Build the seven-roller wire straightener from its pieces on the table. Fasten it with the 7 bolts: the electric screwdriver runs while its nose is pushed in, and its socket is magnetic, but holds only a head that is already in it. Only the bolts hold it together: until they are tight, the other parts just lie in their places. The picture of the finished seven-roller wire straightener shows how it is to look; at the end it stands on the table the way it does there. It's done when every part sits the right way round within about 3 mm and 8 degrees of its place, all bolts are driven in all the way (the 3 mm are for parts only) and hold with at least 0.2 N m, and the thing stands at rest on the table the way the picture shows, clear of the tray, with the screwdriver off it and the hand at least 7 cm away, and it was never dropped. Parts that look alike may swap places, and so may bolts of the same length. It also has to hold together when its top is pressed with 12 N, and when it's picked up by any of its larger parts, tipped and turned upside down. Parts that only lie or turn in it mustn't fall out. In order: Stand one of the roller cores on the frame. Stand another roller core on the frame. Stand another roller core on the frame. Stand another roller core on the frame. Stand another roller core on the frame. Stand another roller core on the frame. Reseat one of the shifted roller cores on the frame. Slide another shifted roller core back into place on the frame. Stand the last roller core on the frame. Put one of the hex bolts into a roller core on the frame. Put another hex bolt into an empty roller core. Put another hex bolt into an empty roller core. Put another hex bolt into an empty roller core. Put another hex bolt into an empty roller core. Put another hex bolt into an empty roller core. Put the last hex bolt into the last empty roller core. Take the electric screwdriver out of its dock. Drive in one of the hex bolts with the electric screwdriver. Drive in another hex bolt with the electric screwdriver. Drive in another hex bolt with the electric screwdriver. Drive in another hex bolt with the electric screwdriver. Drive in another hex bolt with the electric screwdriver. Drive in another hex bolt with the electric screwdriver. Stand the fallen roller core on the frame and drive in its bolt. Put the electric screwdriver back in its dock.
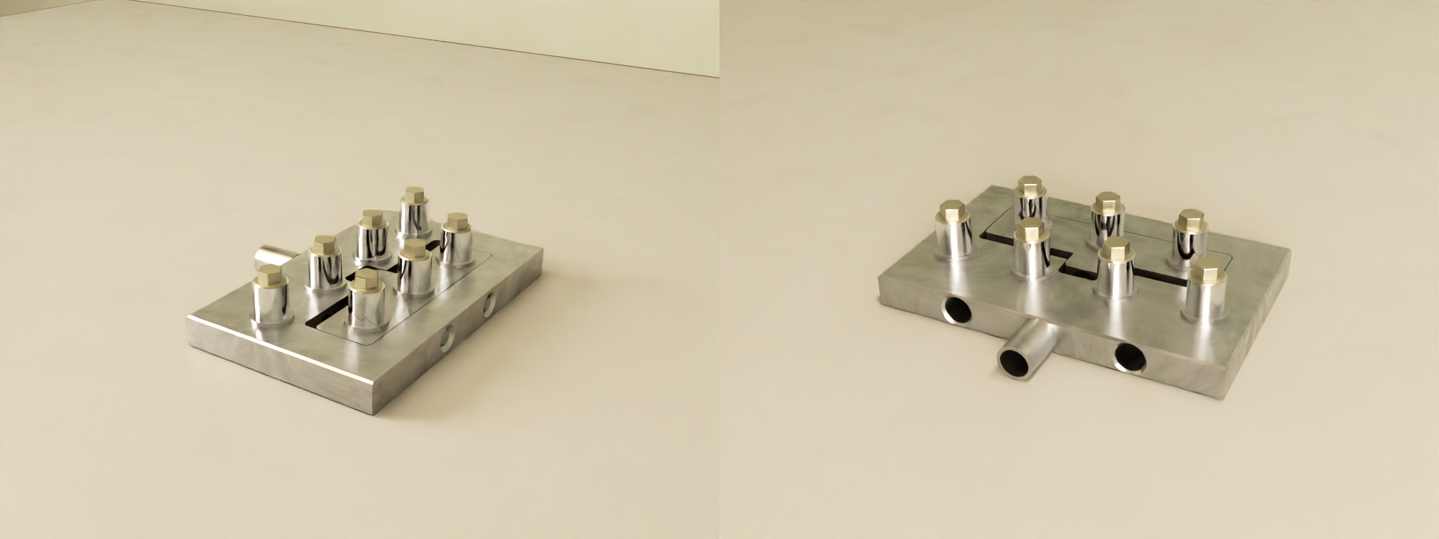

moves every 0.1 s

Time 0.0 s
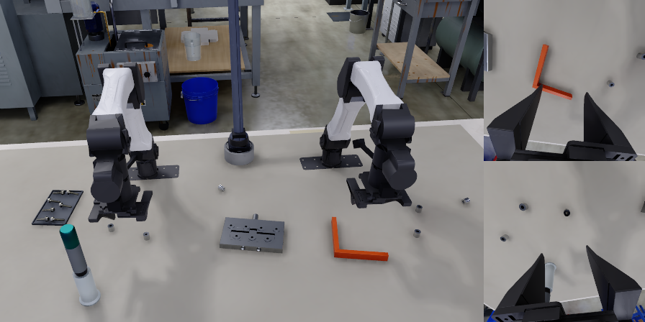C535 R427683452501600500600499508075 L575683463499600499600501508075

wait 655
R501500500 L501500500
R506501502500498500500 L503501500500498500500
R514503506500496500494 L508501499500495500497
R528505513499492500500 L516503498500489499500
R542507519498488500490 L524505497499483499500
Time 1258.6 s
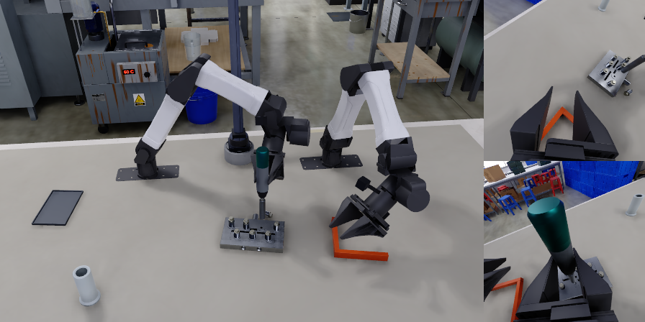C535 R508667460477541412403491521030 L551686440432564465455500589040

hold
R499490499
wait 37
R499490499
R499491499
R499492499
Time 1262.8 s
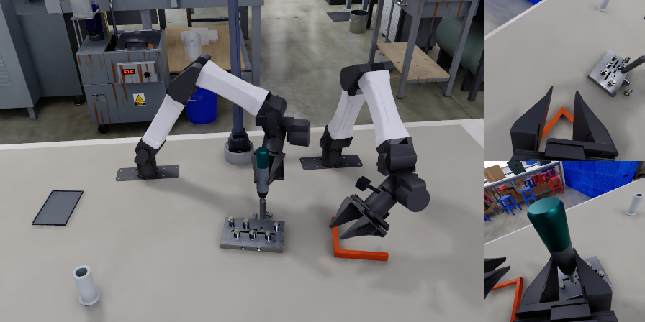C535 R508667461477541412403491522030 L551686440432564465455500589040

R499493499
R500494499
R500496499494501501500
R500497499495501501500
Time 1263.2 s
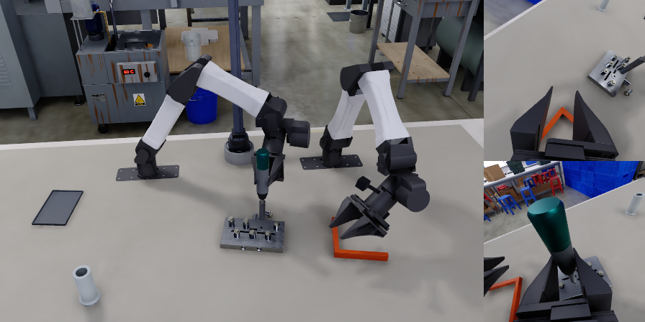C535 R508668461476541412403491522030 L551686440432564465455500589040

R500498499497501500500
R499498499497500500500
R499496499
R499495499497500500500
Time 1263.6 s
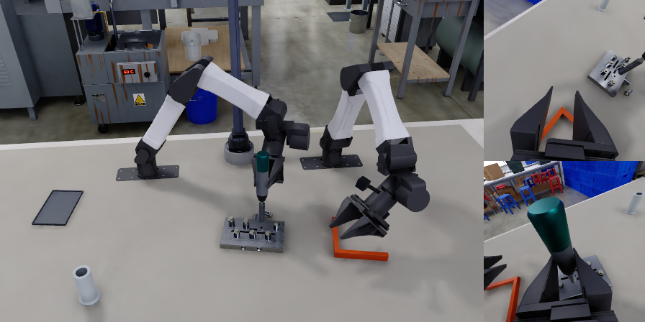C535 R508670461476541412403490522030 L551686440432564465455500589040

R499491498
R499490498
R498490498
R498493499499500500500
R498500501502500500500
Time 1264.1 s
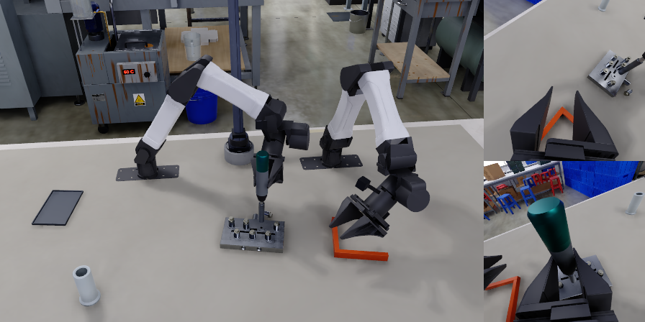C535 R508670460476541412403490522030 L551686440432564465455500589040

R499506502505499500500
R499512503508499500500
R500513503508499500500
R501508502
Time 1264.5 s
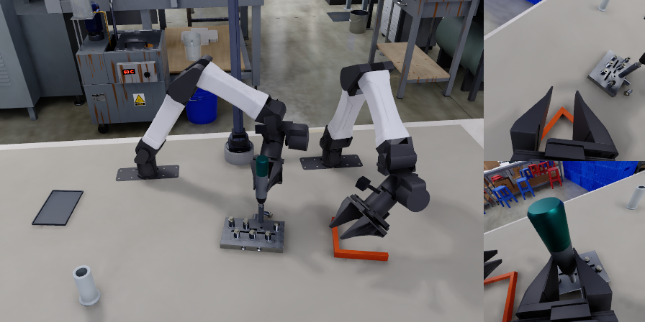C535 R507674461476547415403488521030 L551686440432564465455500589040

R501503500
hold
R500497498498500501500
R500496498497500502500
